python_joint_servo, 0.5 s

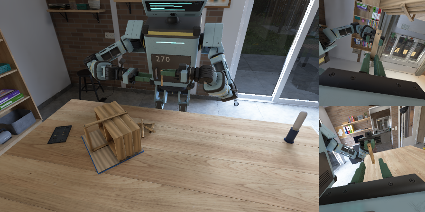R joints 65 55 -57 118 -35 37 105, 404 -69 1104, 0 100 -3, 100 0 0, 40. L joints 48 25 -25 119 102 -59 141, 404 11 1139, -1 -100 -3, 100 -1 -1, 13. Torso joints 474. Base. Camera 1213 163 1468, -82 -18 -54, -21 98 0
right.servo_j([1.133, 0.957, -0.991, 2.056, -0.618, 0.644, 1.840])
right.gripper.move(0.040)
left.servo_j([0.839, 0.431, -0.438, 2.079, 1.773, -1.034, 2.465])
left.gripper.move(0.013)
torso.move(0.474)
base.move(0.000, 0.000, 0.000)

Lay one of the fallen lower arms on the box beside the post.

right.servo_j([1.120, 0.918, -1.000, 2.064, -0.630, 0.594, 1.829])
left.servo_j([0.845, 0.412, -0.440, 2.084, 1.764, -1.011, 2.475])
left.gripper.move(0.009)
